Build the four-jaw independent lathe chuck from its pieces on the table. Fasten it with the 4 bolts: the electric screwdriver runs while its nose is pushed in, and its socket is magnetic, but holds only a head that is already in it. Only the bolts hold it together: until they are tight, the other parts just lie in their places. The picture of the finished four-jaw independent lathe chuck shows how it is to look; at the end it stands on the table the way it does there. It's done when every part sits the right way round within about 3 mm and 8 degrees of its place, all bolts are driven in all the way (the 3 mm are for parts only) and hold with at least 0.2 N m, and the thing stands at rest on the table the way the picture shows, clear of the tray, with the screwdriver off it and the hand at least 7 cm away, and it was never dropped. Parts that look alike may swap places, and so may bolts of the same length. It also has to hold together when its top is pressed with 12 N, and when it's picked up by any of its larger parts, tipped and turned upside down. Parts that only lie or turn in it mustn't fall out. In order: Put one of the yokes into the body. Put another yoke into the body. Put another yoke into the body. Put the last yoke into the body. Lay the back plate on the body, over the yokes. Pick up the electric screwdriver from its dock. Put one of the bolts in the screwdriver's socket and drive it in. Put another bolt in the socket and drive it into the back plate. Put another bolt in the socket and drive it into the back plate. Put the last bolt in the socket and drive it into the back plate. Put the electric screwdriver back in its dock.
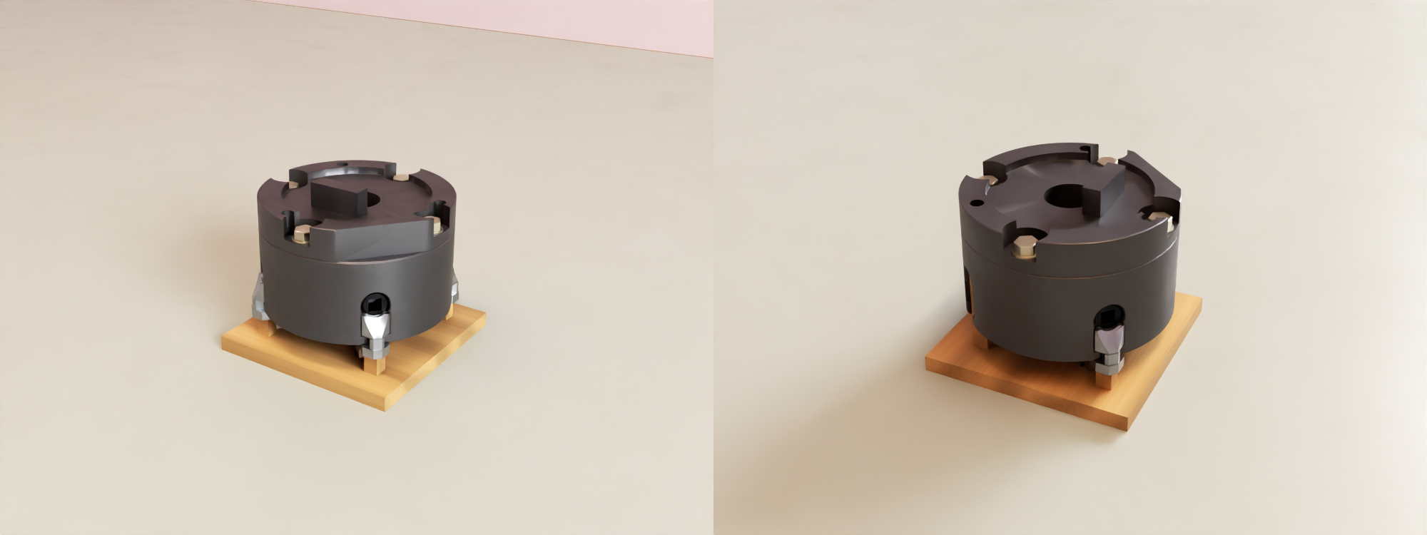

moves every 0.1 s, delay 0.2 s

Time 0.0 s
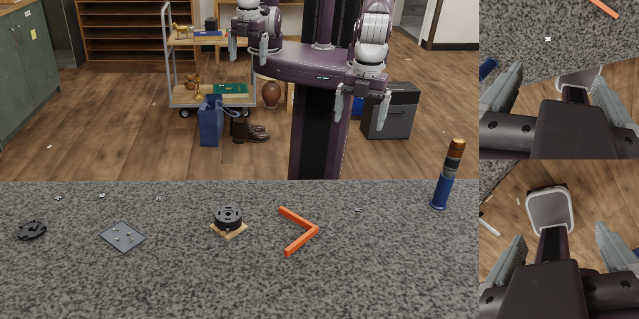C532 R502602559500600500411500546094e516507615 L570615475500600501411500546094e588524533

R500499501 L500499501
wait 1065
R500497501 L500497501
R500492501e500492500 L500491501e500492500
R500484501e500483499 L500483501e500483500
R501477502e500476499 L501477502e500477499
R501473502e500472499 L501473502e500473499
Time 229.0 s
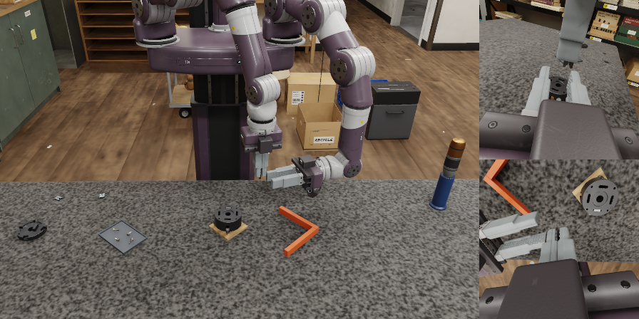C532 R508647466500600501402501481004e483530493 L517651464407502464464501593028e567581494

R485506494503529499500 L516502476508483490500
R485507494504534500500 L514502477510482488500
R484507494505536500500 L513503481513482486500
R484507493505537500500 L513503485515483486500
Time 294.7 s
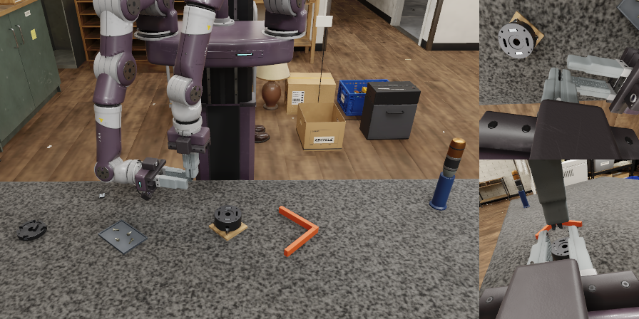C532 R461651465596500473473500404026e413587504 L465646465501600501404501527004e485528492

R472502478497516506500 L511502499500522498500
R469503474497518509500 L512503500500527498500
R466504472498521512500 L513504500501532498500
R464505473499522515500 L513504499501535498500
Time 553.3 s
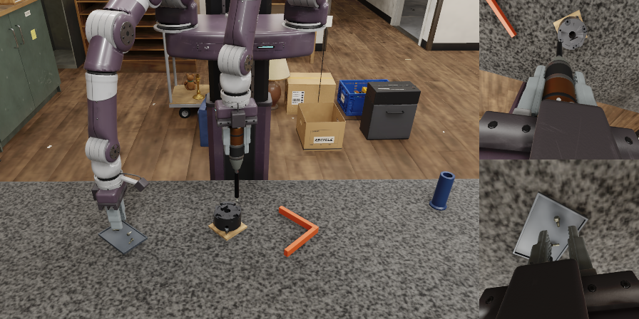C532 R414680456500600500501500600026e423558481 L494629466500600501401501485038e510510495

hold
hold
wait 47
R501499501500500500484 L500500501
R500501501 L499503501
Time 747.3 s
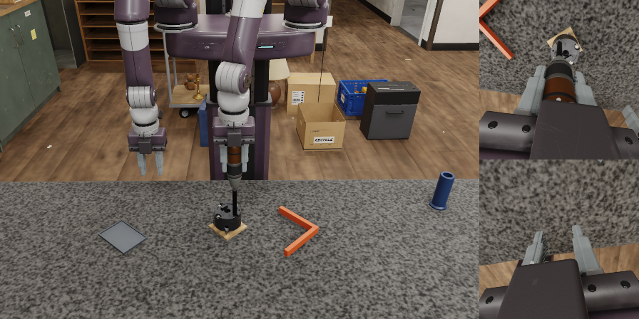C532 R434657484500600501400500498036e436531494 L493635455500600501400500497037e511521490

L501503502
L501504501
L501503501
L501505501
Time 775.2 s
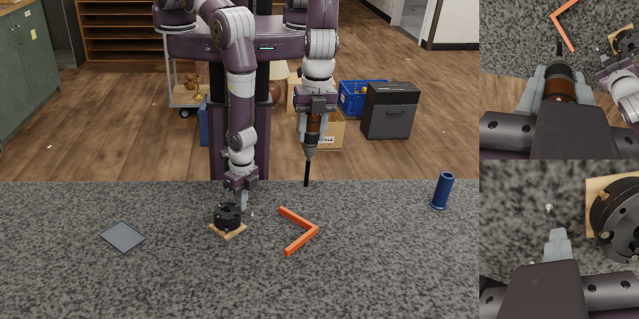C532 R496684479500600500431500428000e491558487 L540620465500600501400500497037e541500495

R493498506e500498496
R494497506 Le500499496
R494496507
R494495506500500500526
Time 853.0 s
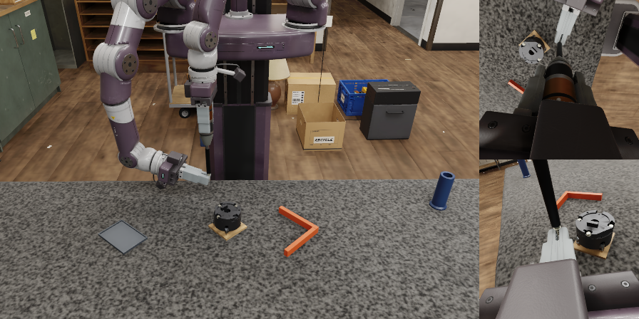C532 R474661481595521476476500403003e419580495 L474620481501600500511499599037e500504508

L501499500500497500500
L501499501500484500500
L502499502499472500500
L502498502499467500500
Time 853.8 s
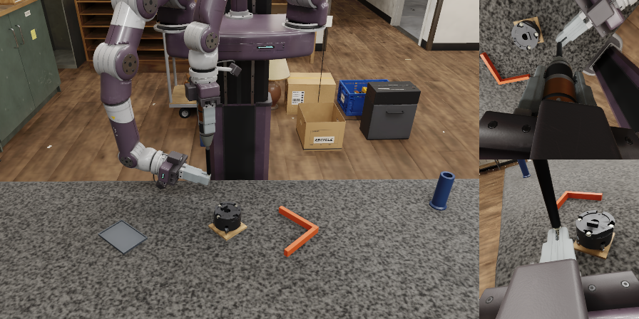C532 R474661481595521476476500403003e419580495 L474621481501600501452500587037e500505508

L501499500499466500500
L502499501499466500500
L502499502499468500500
L501499502499474500500
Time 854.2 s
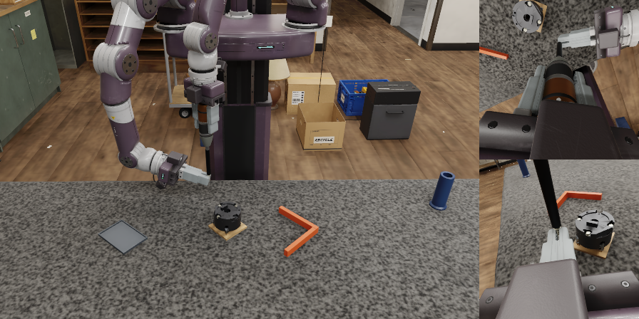C532 R474661481595522476475500403003e419580495 L474621481501600501414500551037e500505508

L501498501500482500500
L501498501500491500500
hold
L501498501
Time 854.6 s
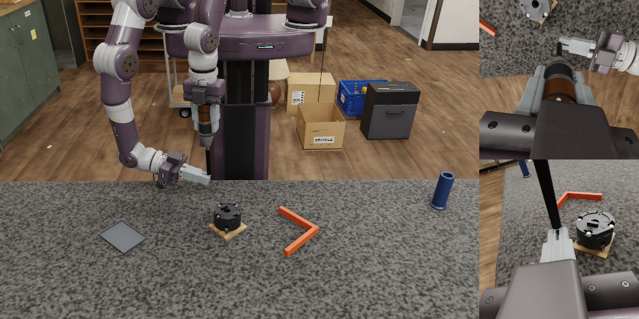C532 R474661481595521476476500403002e419580495 L474621481500600501403500525037e500505508

hold
hold
hold
hold
hold
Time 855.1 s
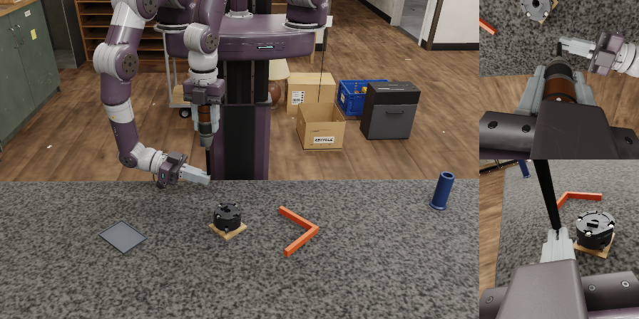C532 R474661481595521476476500403002e419580495 L474621481500600501403500525037e500505508

hold
hold
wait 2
L501498501499499500500
hold
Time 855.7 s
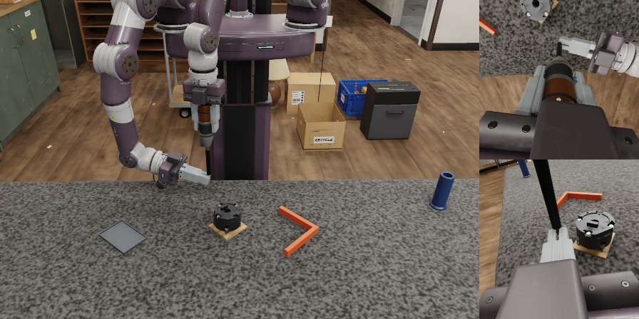C532 R474661481595521476476500403002e419580495 L474621481500600501403500525037e500505508

hold
hold
hold
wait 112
L501497501
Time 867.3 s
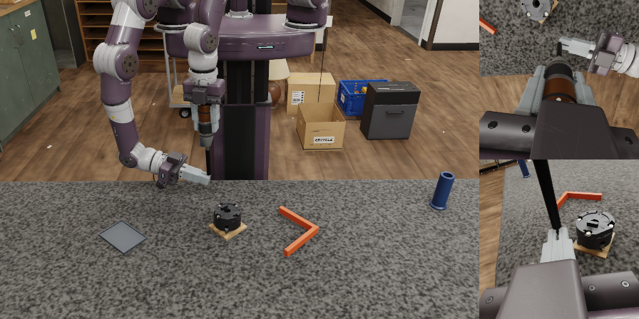C532 R474661481595521476476500403002e419580495 L474621481501600500403500524037e500505508

hold
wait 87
R501499501499500500514
R501500501500500500511
R500500501500500500500
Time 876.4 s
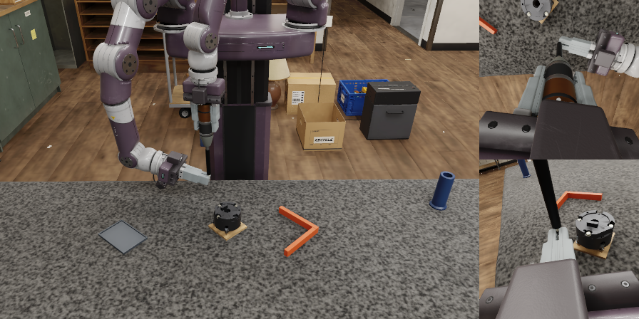C532 R474661481595521476476500403017e419580495 L474621481501600500403500524037e500505508

R499499501 L502498501
R497498502
R493497499500502501500 L503498500
R488497494500504501500 L505498498
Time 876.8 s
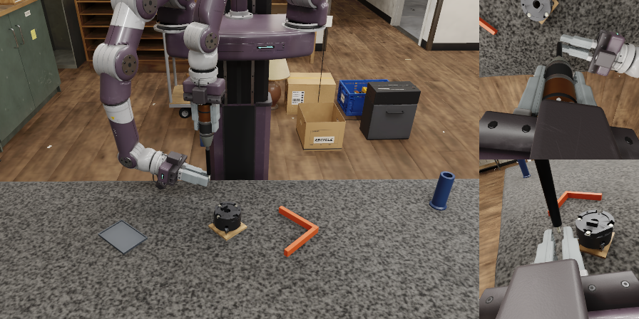C532 R473661481595521476475500403013e418580495 L474621481501600500403501524037e500505508

R484497488500508502500 L507499495
R480497483500511505523 L509500492
R478497478502514507500 L512501487
R477497475503516509500 L515502483
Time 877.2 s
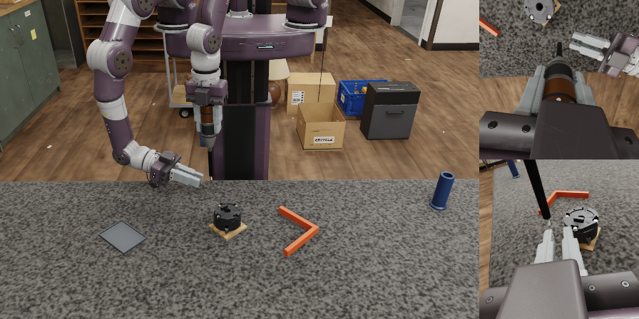C532 R466660476590525465465499406031e413577497 L477621478501600500403501524037e501505507

R476498474505518512500 L517502479500500500500
R476499475508519515500 L518503476
R477500480511518516500 L518503475
R476500485513518517500 L518504475
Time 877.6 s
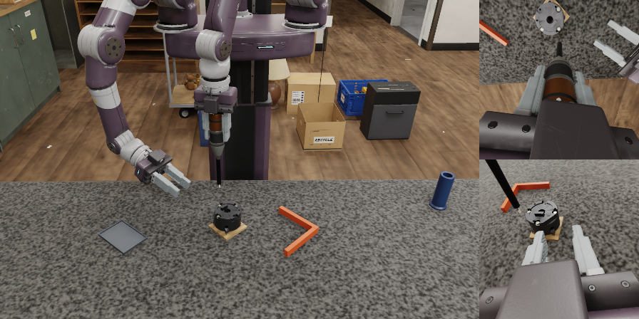C532 R455660464573543446442497419036e412566495 L484623469501600501403500524037e506508500

R474499491514518517500 L516505477
R472499497515517517500 L513505481
R472499504517517517500 L511505485
R472499511519518516500 L509505489
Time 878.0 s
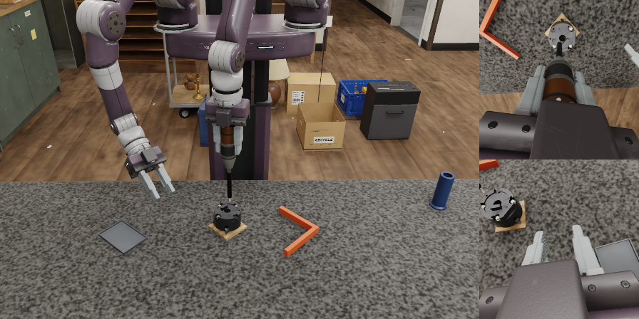C532 R443660459543570443423495436036e416551491 L490626459500600501403500524037e510513494

R475498517520518515500 L506504493
R479498522521518514500 L503504498
R484497527522519511500 L501502500
R490496531522520508500 L501501501
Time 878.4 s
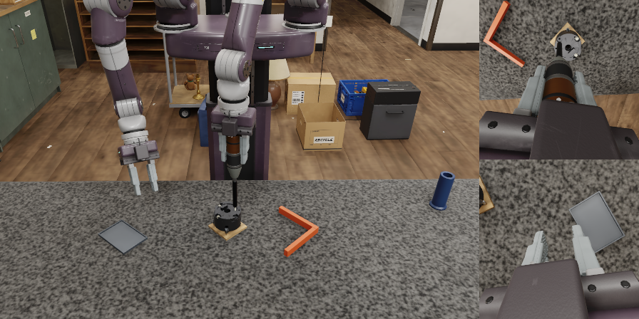C532 R431660466512590459410492458036e424538489 L493629455501600501403500524037e511516492

R499496530521519505500
R509496526518518501500
R513497521514515498500
R512497517511512497500
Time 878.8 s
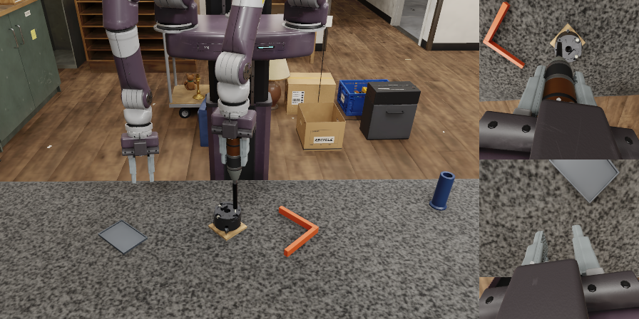C532 R430658478497599487401495484036e432531488 L493630455501600500403501524037e511517492

R508498513508509498500
R505498508505505499500
R504498504503502499500
R502499502
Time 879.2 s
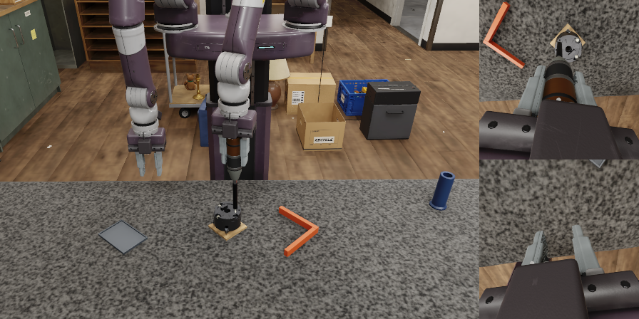C532 R434657484499600499400499497036e435530486 L493630455501600500403500524037e511516492

hold
hold
hold
hold
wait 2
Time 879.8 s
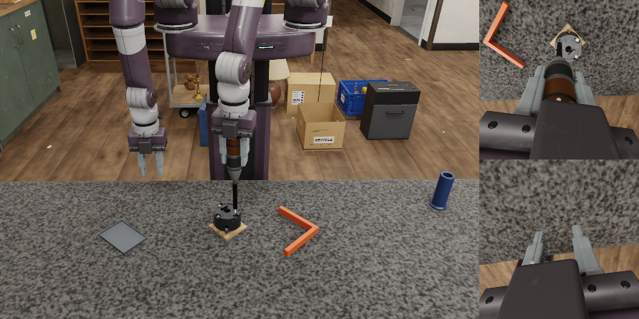C532 R434657484500600501400500497036e435530486 L493630455501600500403500524037e511516492

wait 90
L501500502
L501503502
L500506501
L500506501
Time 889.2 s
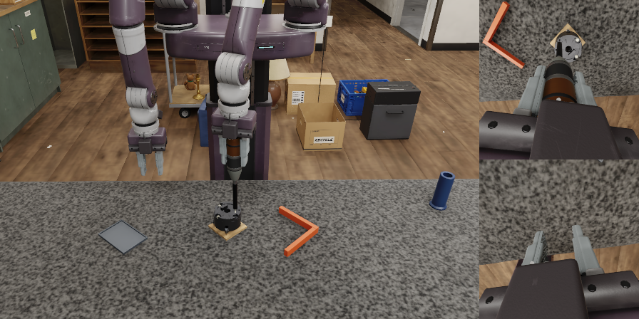C532 R434657484500600501400500497036e435530486 L493631455501600500403500524037e511517491

L501505502
L501503502
L501501501
L501500500
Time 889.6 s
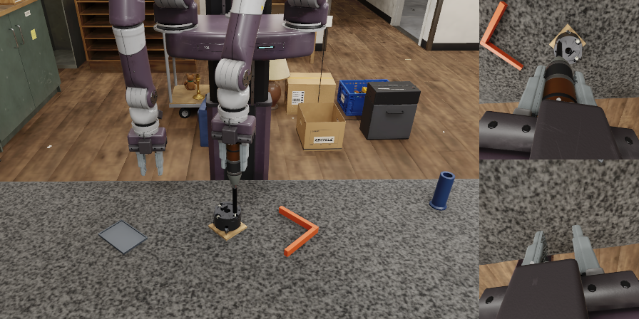C532 R434657484500600501400500497036e435530486 L493634455501600500403500524037e511520491

hold
L502499502
hold
L501499502
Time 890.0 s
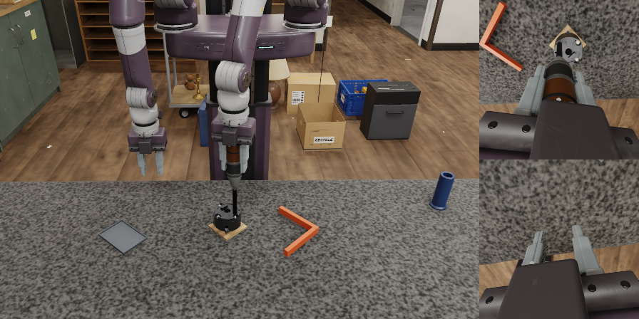C532 R434657484500600501400500497036e435530486 L493635455501600500403500524037e511520490

L500499502
L500499501
hold
hold
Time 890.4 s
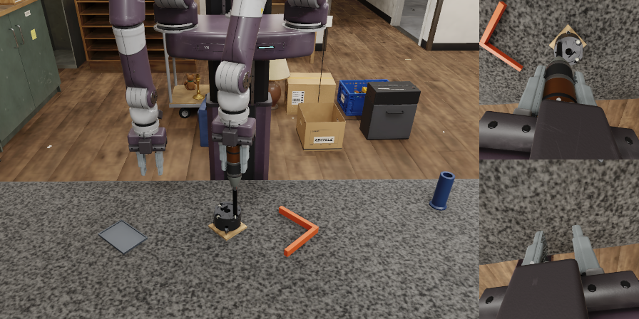C532 R434657484500600501400500497036e435530486 L493635455501600500403501524037e510521490

hold
L501499501500500501500
hold
hold
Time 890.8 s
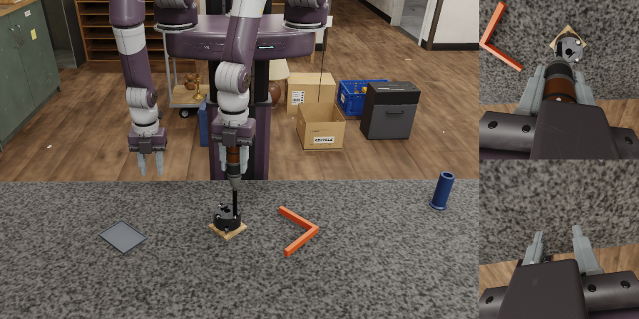C532 R434657484500600501400500497036e435530486 L493636455500600500403500524037e511521490

hold
L501498502
hold
hold
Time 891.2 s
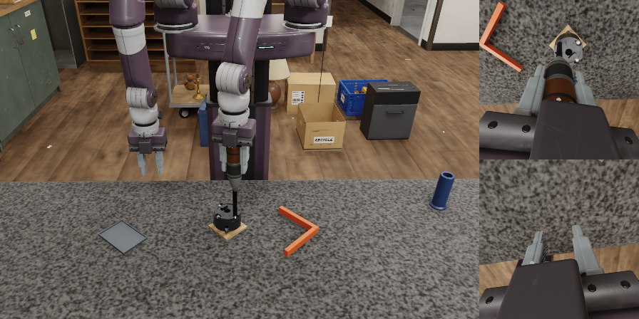C532 R434657484500600501400500497036e435530486 L493636455500600500403500524037e511521490

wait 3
L500501501
L501503501
L501503501
L501503501
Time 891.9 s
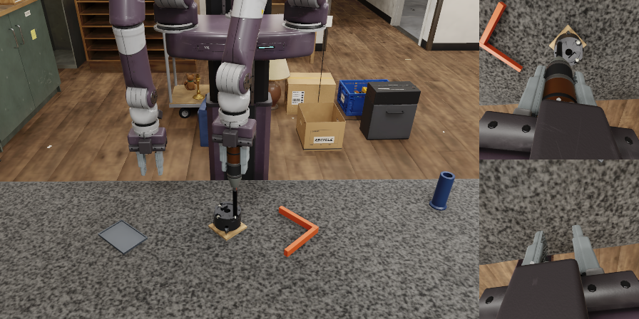C532 R434657484500600501400500497036e435530486 L493637455500600500403500524037e510522490

L500505502
L500505501
L501505501
L501506501
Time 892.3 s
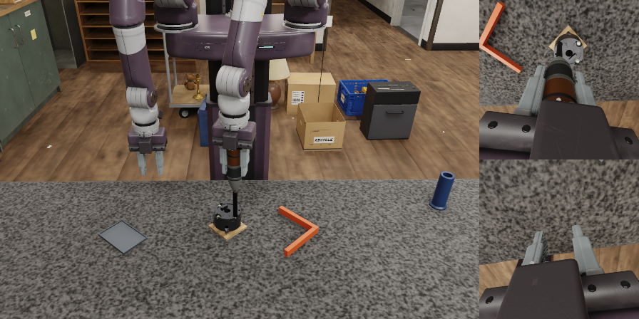C532 R434657484500600501400500497036e435530486 L493638455501600500403501524037e510523490

L501507502
L501508502
L501509502
hold
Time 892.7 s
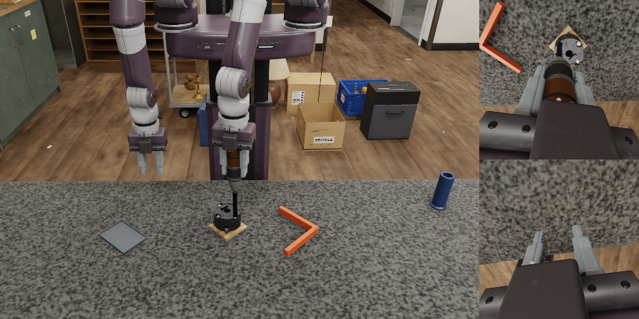C532 R434657484500600500400500497036e435530486 L493638455501600500403501524037e510523489

hold
hold
hold
hold
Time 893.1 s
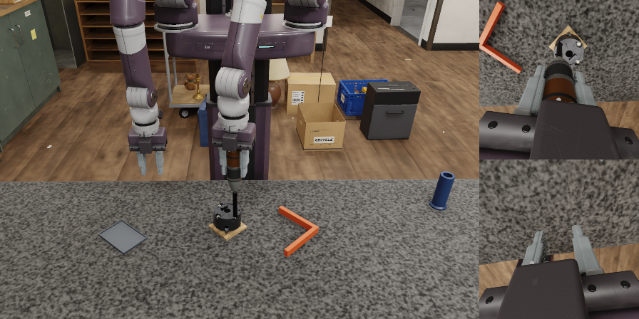C532 R434657484500600500400500497036e435530486 L493638455501600501403501524037e510524489

hold
hold
hold
hold
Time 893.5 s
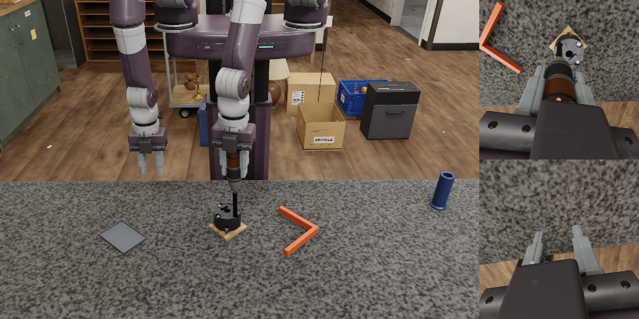C532 R434657484500600501400500497036e435530486 L493639455501600501403501524037e510524489

hold
hold
hold
hold
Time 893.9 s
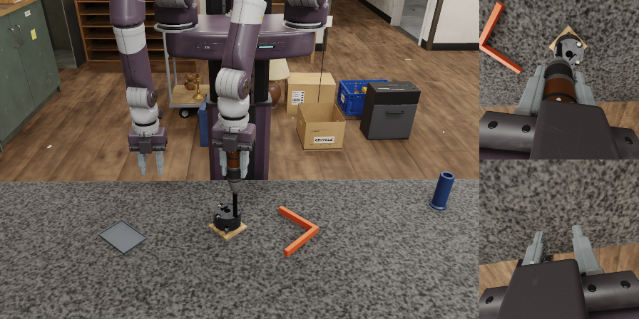C532 R434657484500600501400500497036e435530486 L493639455501600501403501524037e510524489

hold
hold
hold
hold
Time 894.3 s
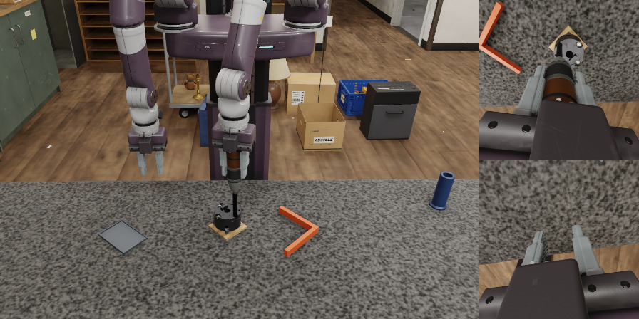C532 R434657484500600501400500497036e435530486 L493639455501600501403501524037e510524489

hold
hold
hold
hold
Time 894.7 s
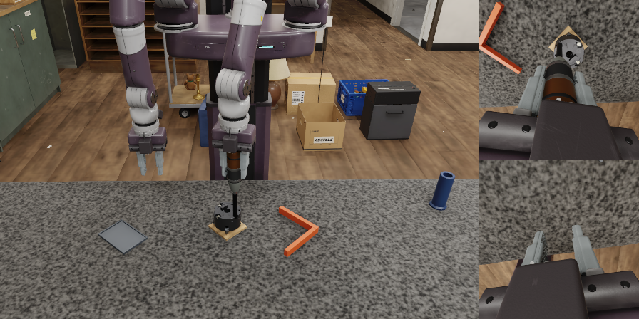C532 R434657484500600501400500497036e435530486 L493639455501600500403501524037e510524489

hold
hold
hold
hold
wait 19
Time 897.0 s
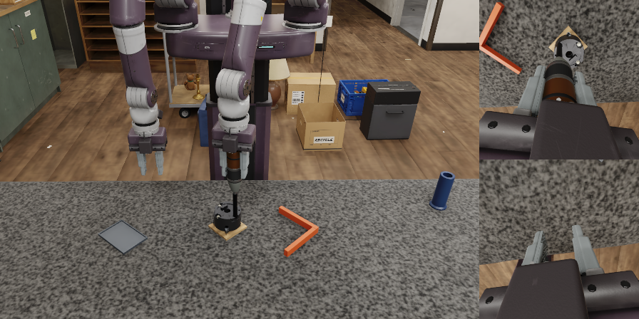C532 R434657484500600501400500497036e435530486 L493639455501600500403501524037e510524489

hold
hold
hold
hold
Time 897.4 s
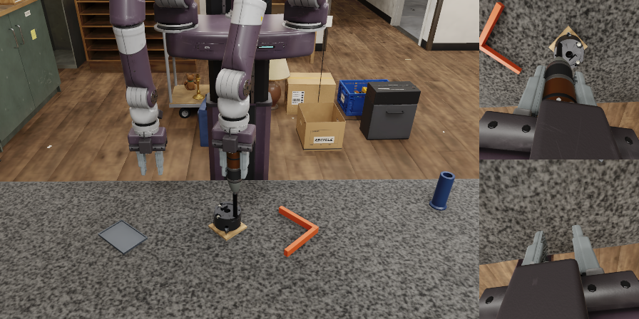C532 R434657484500600501400500497036e435530486 L493639455501600500403501524037e510524489

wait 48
L501504502
L501501502
L501497502
L501491502
L502486502
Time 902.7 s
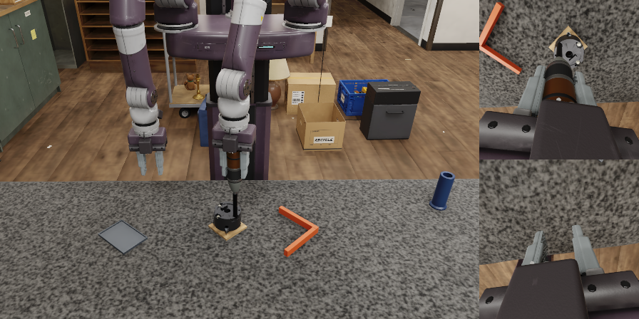C532 R434657484500600501400500497036e435530486 L493639455500600500403500524037e510523489

L503479502501499500500
L508477503501498500500
L515477503500497500500
L522480505500495500500
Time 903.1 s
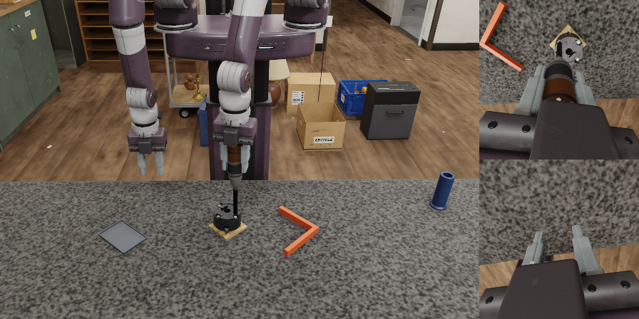C532 R434657484500600501400500497036e435530486 L494633455500600501403500523037e512517491

L530484506500493500500
L537489508500492499500
L543493510500491499500
L547495510500490500500
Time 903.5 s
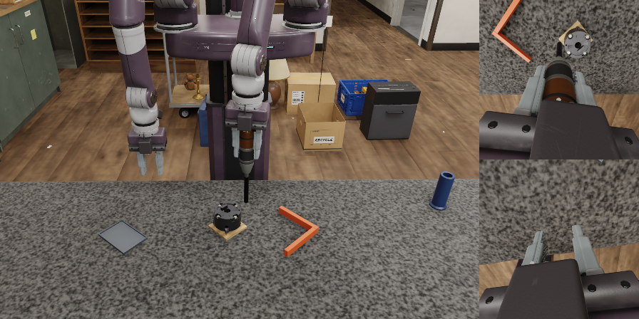C532 R434657484500600501400500497036e435530486 L504625457500600500401500515037e520509493

L549496511500489500500
L549496511501488499500
L549497511501488499500
L549497511500489499500
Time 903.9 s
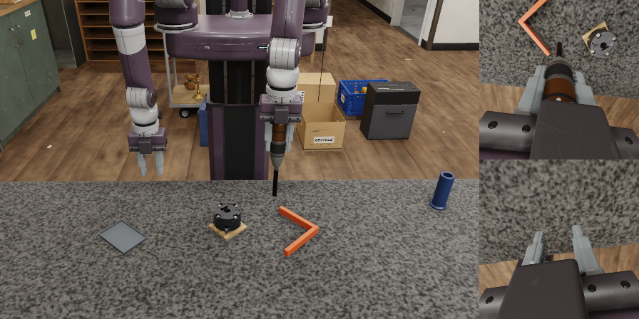C532 R434657484500600501400500497036e435530486 L524624461499600500400499500037e533504494

L549497511500489499500
L549497511500489499500
L549497511500489499500
L548497511500489499500
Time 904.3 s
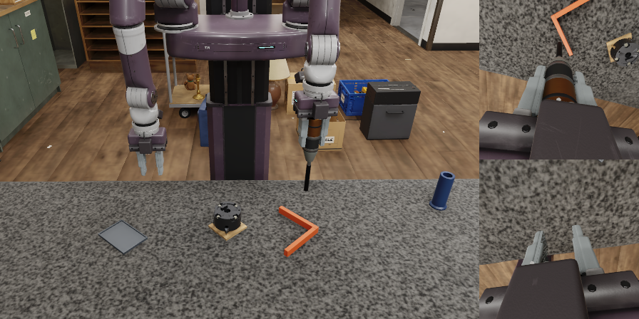C532 R434657484500600501400500497036e435530486 L545623466499600501402499482037e547502495

L548496511500489499500
L549496511500489499500
R500499501 L549496510500489499500
L549496510500488499500
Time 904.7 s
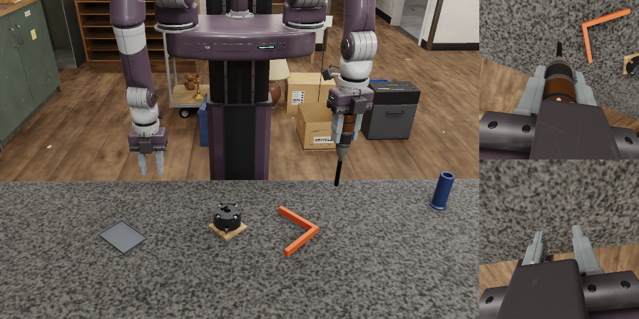C532 R434657484500600501400500497036e435530486 L566622470499600500406500466037e561501498

L549496510500488499500
L549497509500489499500
L549497509500489499500
L549497510500489499500
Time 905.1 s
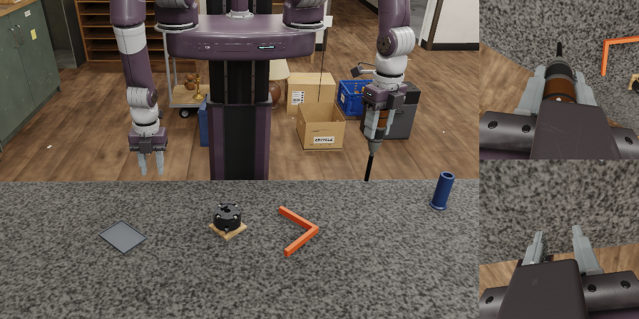C532 R434657484500600501400500497036e435530486 L588621474499600500413500450037e574502503

L549496511500489499500
L549496511500489499500
L548497511501489499500
L548497510500489499500
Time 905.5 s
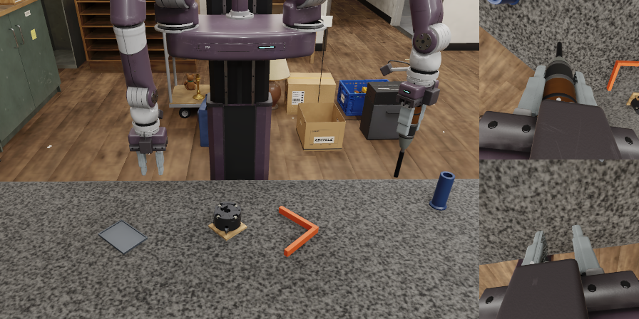C532 R434657484500600501400500497036e435530486 L609620479499600500423500437037e586505508

L547497509500489499500
L543497508500490499500
L538496507500491499500
L531496507500492499500
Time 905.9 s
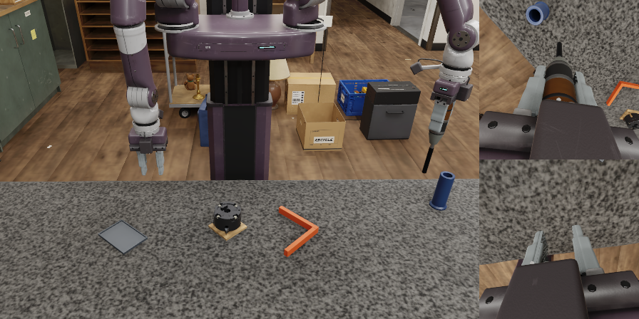C532 R434657484500600501400500497036e435530486 L629620483499600501434500425037e596510512

L523496506500494499500
L516497504499496499500
L508497502
L503497502
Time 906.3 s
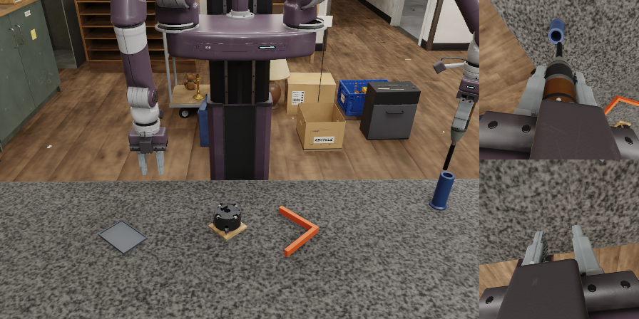C532 R435657484500600501400500497036e435530486 L642619485499600501442500418037e601514514

hold
hold
hold
hold
